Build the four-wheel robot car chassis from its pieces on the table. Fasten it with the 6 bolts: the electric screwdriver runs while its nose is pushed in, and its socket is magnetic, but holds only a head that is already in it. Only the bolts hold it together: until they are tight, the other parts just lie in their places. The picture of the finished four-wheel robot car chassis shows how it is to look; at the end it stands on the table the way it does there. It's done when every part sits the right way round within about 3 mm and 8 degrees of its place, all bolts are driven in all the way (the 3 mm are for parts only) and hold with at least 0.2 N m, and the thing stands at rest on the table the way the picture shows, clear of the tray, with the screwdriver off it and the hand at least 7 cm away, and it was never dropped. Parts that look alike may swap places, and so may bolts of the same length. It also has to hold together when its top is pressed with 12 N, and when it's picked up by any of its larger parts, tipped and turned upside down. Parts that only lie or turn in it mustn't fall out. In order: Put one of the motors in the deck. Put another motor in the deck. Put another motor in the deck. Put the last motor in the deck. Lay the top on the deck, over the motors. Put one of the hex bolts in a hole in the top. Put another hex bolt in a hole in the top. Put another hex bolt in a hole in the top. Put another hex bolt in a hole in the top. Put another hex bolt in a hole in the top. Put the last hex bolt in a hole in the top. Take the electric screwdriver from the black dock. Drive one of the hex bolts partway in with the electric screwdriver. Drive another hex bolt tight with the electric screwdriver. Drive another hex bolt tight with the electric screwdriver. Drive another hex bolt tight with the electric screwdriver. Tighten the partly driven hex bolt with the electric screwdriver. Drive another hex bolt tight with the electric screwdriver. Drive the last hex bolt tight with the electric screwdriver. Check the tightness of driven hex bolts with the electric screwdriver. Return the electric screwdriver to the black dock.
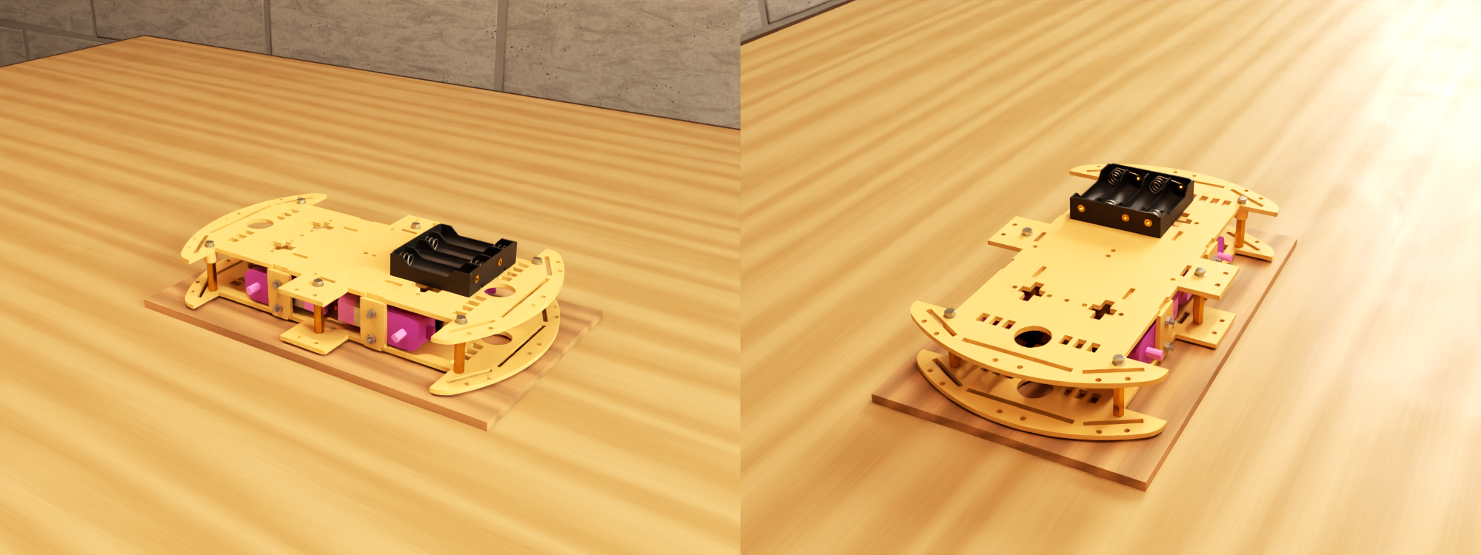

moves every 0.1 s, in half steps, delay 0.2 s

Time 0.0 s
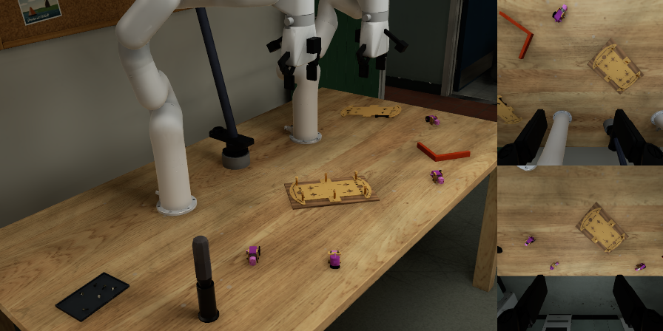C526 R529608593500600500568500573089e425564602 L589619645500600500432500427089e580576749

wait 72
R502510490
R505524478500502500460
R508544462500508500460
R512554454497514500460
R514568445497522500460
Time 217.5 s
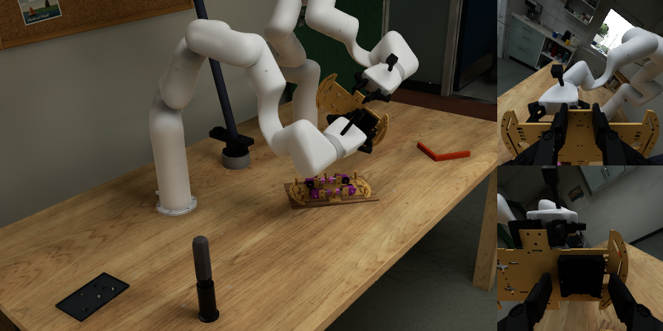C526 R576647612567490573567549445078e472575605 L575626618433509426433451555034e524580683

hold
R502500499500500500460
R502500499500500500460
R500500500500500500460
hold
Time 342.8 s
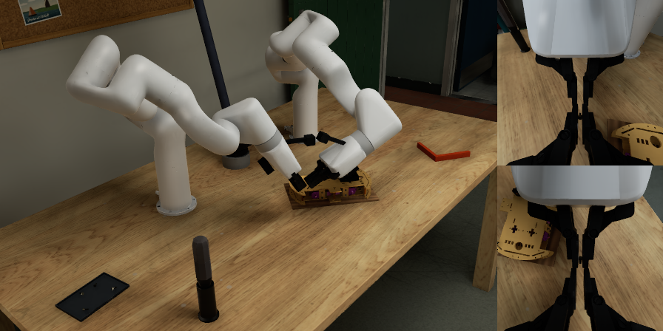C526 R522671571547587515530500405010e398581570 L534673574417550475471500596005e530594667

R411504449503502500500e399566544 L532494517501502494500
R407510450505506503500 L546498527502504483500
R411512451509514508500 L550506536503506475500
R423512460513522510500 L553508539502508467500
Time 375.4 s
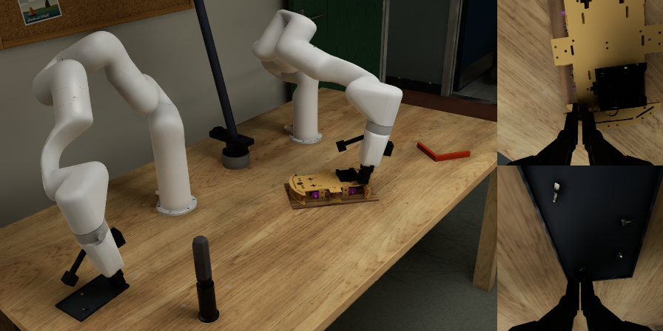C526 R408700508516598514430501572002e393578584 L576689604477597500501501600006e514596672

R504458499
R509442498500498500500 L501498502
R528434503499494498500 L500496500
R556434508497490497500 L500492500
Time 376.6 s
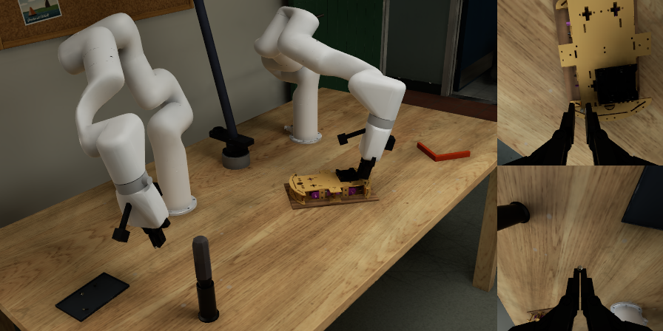C526 R440671512521598508409516538002e401570602 L575683603471596499503501600016e518594672

R574462512485464491500 L494488484497502518500
R575466513485464491500 L494488484495502519500
R577468515485464494500 L497488484495502519500
R577468515485464494500 L494488484495504519500
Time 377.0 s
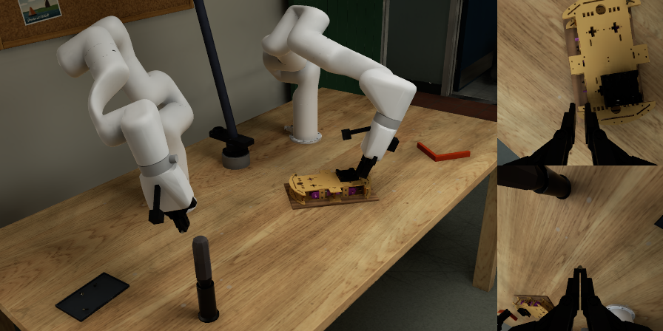C526 R456664515524597504404524511002e396573604 L574680599459591498504505600013e525593670

R576474520485466494500e481512490 L493490482495504519500
R576478526484466493500 L497488484497502518500
R578480529483464496500 L497490484497502518500
R579478531483464496500 L494490484495502519500
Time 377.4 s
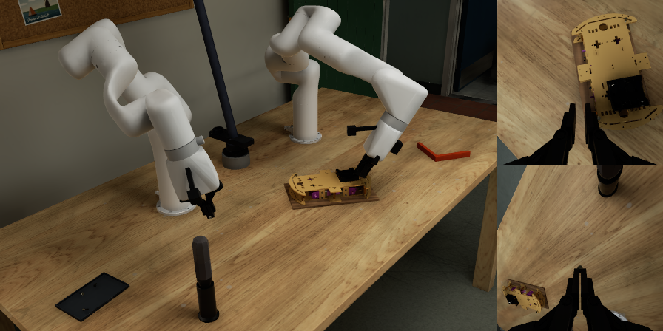C526 R471658519528596500405527484002e392575602 L573678596447585496506508600013e532593668

R578482535483464496500 L494490484495502519500
R574488537483466496500 L496488483495502519500
R573492538483464496500e502502480 L494488484495502519500
R570496538482466497500 L496490485495502519500
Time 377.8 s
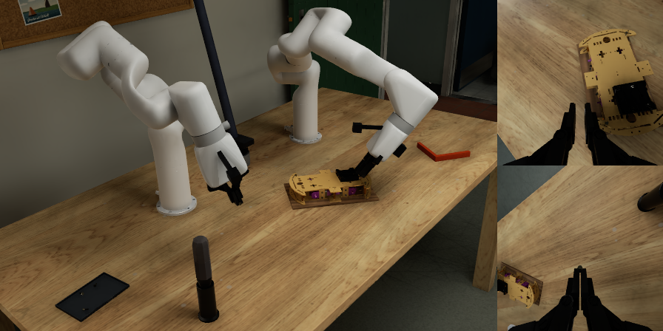C526 R486655525530595496413526459002e392575600 L572675593437578495506512599013e538595666

R571502543482466497500 L494490484495502519500
R571504548480466498500 L494490484495502519500
R565506548482466497500e516494482 L494490484494502518500
R563512549480466498500 L496490483494502518500
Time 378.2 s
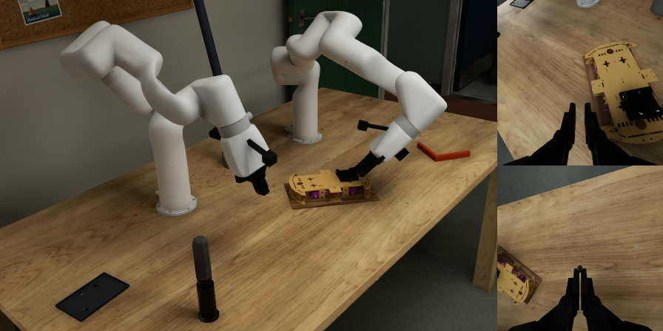C526 R503654535534594491428520433002e396573595 L571673589426567494506516599013e547598663

R562514547480468498500 L494492484495502519500
R564518556480466501500 L494492484495500519500
R560518557479466499500 L494492484495500519500
R557522560479466499500e541486493 L490492482492502519500e524524491
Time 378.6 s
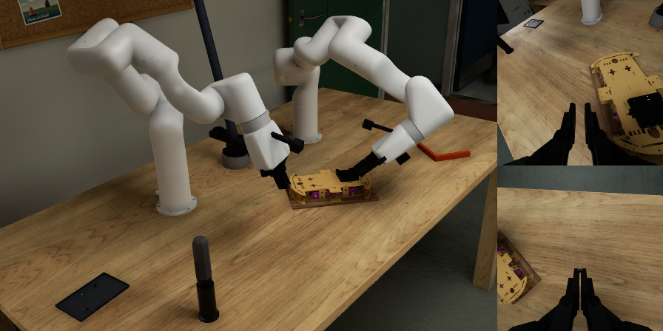C526 R515656544537592487445511417002e400572593 L570671586419558492505520598013e551601662

R554524559480466501500 L490492485494502518500
R551524556480468501500 L489496486496500514500
R553524558480468501500 L490498488498500510500
R557524560478468502500 L485502491
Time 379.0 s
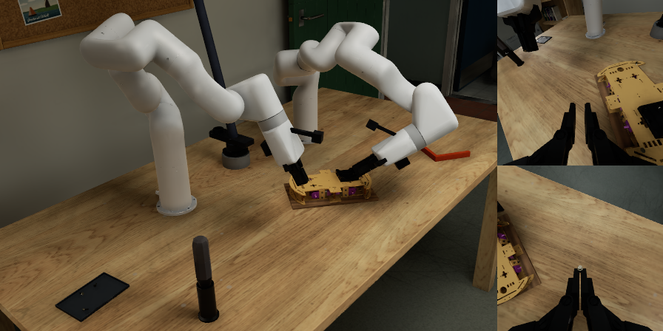C526 R527661556539590483467497406002e410568592 L568670582412547491503524597013e557605660

R560524564478468502500 L489504496
R562526566480472501500 L487502497
R558526561487478500500 L489504499
R553526555491486502500 L492504499
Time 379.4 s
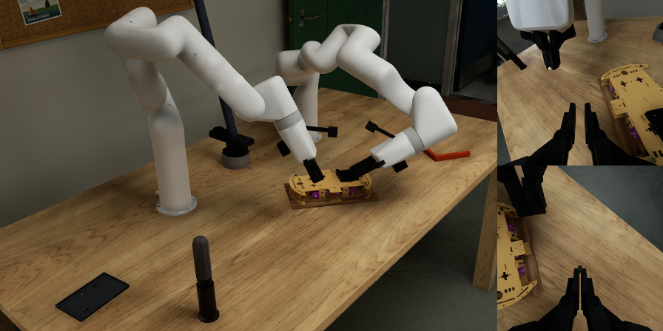C526 R540667571543588478491480402002e428564597 L565670581410544491503525597013e557606660

R541522534494494499500 L494504499
R530524524 L492502499
R522522508 L494502499
R517520502500498500500 L493502501
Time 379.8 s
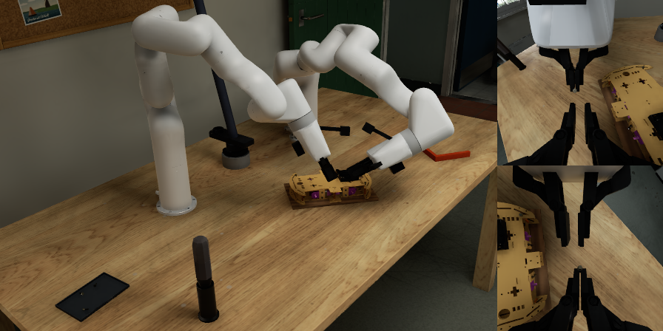C526 R549672579544587477498475403002e441564601 L564671581411544491503525597013e556606660

R512516495 L494504499
R508514494 L494504499
R505508496
hold
